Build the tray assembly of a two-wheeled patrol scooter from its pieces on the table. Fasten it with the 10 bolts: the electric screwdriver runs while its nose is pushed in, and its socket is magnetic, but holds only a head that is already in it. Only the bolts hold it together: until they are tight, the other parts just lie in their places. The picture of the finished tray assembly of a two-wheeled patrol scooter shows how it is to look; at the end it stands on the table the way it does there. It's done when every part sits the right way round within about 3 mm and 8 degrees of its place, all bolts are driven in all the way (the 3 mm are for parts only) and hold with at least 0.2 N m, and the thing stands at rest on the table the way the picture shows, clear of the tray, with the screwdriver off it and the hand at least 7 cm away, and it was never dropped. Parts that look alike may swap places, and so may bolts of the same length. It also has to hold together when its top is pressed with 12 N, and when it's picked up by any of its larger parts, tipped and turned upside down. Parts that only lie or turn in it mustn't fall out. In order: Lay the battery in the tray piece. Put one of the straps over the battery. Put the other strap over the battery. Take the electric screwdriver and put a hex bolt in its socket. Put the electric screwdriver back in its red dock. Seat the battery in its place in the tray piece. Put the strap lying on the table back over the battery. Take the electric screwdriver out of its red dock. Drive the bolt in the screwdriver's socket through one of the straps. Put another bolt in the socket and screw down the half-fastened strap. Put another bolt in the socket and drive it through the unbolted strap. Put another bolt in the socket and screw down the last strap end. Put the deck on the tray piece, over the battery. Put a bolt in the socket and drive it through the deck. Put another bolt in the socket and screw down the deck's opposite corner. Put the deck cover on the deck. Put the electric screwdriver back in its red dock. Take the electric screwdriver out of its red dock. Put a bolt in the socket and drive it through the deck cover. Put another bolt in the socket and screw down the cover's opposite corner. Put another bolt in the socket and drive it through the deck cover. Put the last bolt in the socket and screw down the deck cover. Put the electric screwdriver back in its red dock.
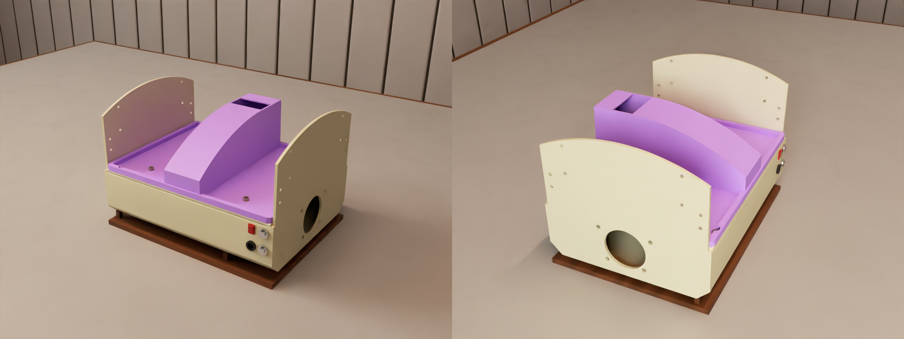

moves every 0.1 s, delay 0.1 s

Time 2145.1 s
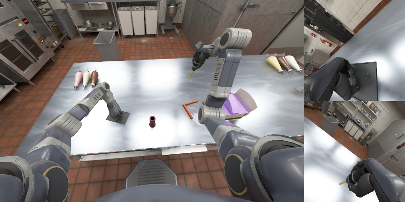C554 R564589378499599514492486599027t515527624i523569625m506569624r490543556l478541551e568606304 L438672336519598505463502593000t518464605i518441606m506457571r490460563l479460557e411602288

Lt500503501i500499502m500500502r500500502l500500502
Rt503530488 Lm500500502r500500502l500500502
Li499497502
Lm500499502r500500502l500500502
hold
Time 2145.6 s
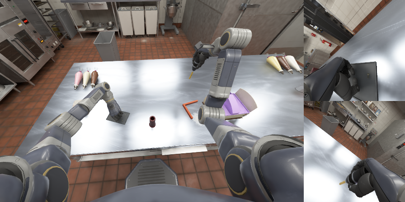C554 R564589378499599514492486599027t516527624i523569625m506569624r490543556l478541551e568606304 L438672336519598505463502593003t518466606i518440607m507456574r490460566l479461560e411602288

Ll500501501
hold
Li499498502
Rt504530488
hold
L500496498i499497502
L499491498500499500500
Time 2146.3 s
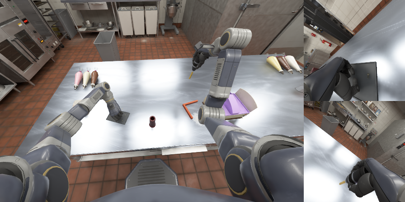C554 R564589378499599514492486599027t516527624i523569625m506569624r490543556l478541551e568606304 L438671336519598505463502593004t518466606i518439609m507456574r490460566l479461559e411602288

L499489498500488501500i500500499
L499490497499476502500i500502499
L498493497498469503500
L498495498497466503500i500501499e488511477
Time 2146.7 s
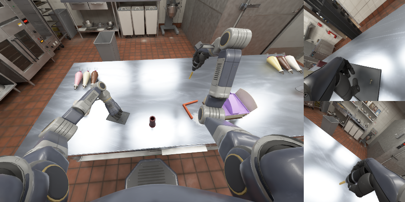C554 R564589378499599514492486599027t516527624i523569625m506569624r490543556l478541551e568606304 L437668336513599508436502577004t518467606i518439608m507456574r490460566l479461559e406606281

L498496499497464503500
Rt502530489 L498496499497464502500
L498497498496465501500
L499498498496465501500e498515472
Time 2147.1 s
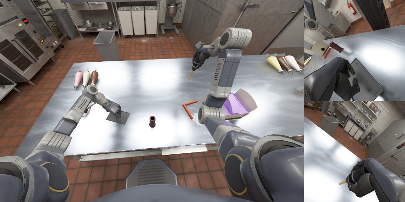C554 R564589378499599514492486599027t516527624i523569625m506569624r490543556l478541551e568606304 L436666336505600507405502532004t518467606i518439608m507456574r490460566l479461559e403612268

L499498498496465501500
L498498498496465500500
Rt503530488 L498499499496464500500
L499499499496464499500
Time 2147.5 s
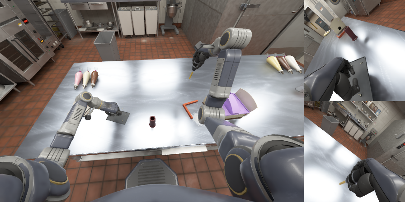C554 R564589378499599514492486599027t516527624i523569625m506569624r490543556l478541551e568606304 L435666335502600503403502477004t518467606i518439608m507456574r490460566l479461559e405620255

L499499499496465498500e513515474
L498499499496465498500
L497498498497465498500
L497498498497465497500
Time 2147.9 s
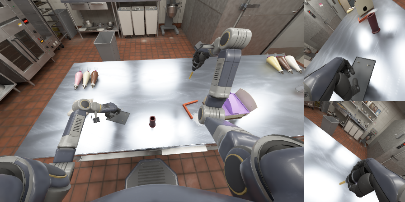C554 R564589378499599514492486599027t516527624i523569625m506569624r490543556l478541551e568606304 L435665335505600498429502430004t518467606i518439608m507456574r490460566l479461559e413628244

L497499498498465497500
L497499497498465497500
L497498498498465496500
L497498499499465496500
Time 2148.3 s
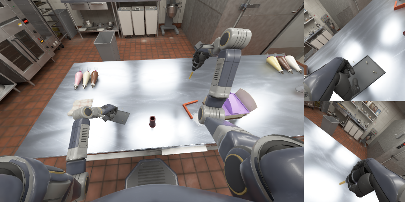C554 R564589378499599514492486599027t516527624i523569625m506569624r490543556l478541551e568606304 L433665335512599500476502403004t518467606i518439608m507456574r490460566l479461559e430634236

L497499498499465496500
L498499497500465497500
L498499497501471497500
L500500498501479498500
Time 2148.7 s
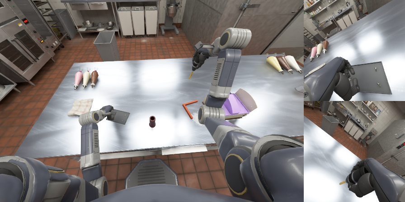C554 R564589378499599514492486599027t516527624i523569625m506569624r490543556l478541551e568606304 L432664335517598507527502404004t518467606i518439608m507456574r490460566l479461559e448636233

L500500498500488499500
hold
hold
hold
L500500499
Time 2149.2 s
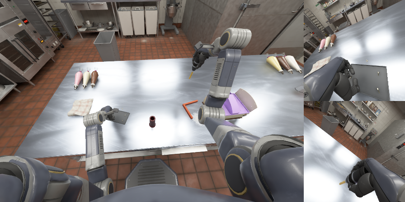C554 R564589378499599514492486599027t516527624i523569625m506569624r490543556l478541551e568606304 L432664334517598509537502407004t518467606i518439608m507456574r490460566l479461559e451636232

hold
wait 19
L500499499500499500500
L506500498500493500500
L514501497500486500500
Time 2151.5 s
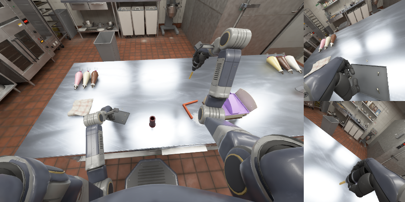C554 R564589378499599514492486599027t516527624i523569625m506569624r490543556l478541551e568606304 L433664334516598509541502409004t518467606i518439608m507456574r490460566l479461559e452636232

L523501497500478500500e520498495
L530501497500472500500t500501500i500499500
L527500497500474500500e508499502
L520499496501479500500e523496504
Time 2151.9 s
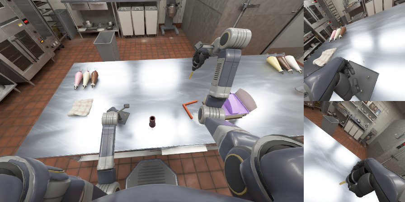C554 R564589378499599514492486599027t516527624i523569625m506569624r490543556l478541551e568606304 L445665334512598514571501430005t518467606i518439608m507456574r490460566l479461559e458635231

L510498497501487500500
L504498498
hold
Ri497485496
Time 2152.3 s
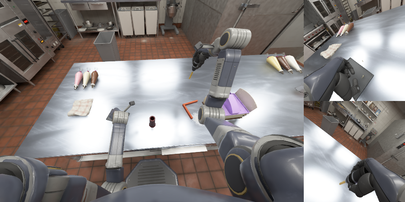C554 R564589378499599514492486599027t516527624i523569625m506569624r490543556l478541551e568606304 L447664334511598516579502439005t518467606i518439608m507456574r490460566l479461559e464634232

hold
hold
Ri499485496
Rt502530488
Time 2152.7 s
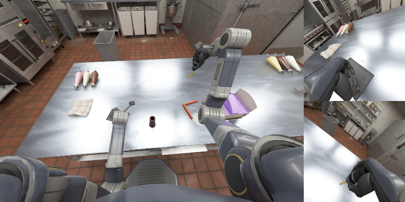C554 R564589378499599514492486599027t516527624i522570625m506569624r490543556l478541551e568606304 L447665334511598516579502438005t518467606i518439608m507456574r490460566l479461559e464634232

hold
hold
hold
hold
hold
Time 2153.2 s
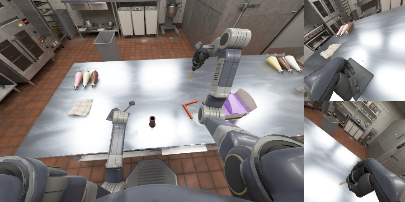C554 R564589378499599514492486599027t516527624i523570625m506569624r490543556l478541551e568606304 L447665334511598516579502438005t518467606i518439608m507456574r490460566l479461559e464634232

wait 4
L501502500
L504505503
L506509505500501500500
L506512505500502500500
L504512504
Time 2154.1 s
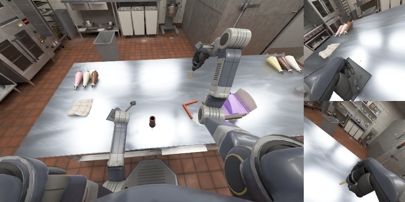C554 R564589378499599514492486599027t516527624i523570625m506569624r490543556l478541551e568606304 L449668336511598516578501438005t518467606i518439608m507456574r490460566l479461559e466634233

L502511501
L500509499
L500507499
L500505498
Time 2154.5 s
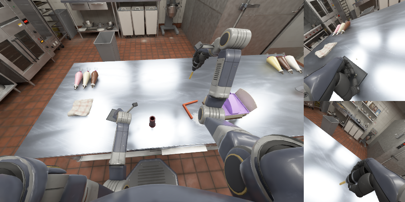C554 R564589378499599514492486599027t516527624i523570625m506569624r490543556l478541551e568606304 L450672337511598516578502437005t518467606i518439608m507456574r490460566l479461559e466634233

hold
hold
Lt499502502
hold
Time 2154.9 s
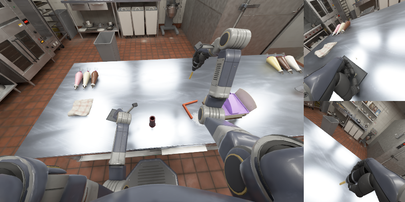C554 R564589378499599514492486599027t516527624i523570625m506569624r490543556l478541551e567606304 L450672337511598516578501437004t518466605i518439608m507456574r490460566l479461559e466634233

L500504499500500500500t499502503
hold
Lt499497501i500505500
Lt500496501
Li501505500
Li501505500
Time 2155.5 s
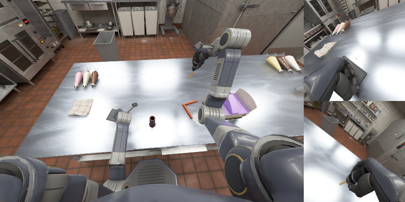C554 R564589378499599514492486599027t516527624i523570625m506569624r490543556l478541551e567606304 L450672337512598516578501437000t518464605i518443608m507456574r490460566l479461559e466634233

Lt500499501i501505500
Lt500499501i501505500
Lt500498501i500503500
Lt500497501
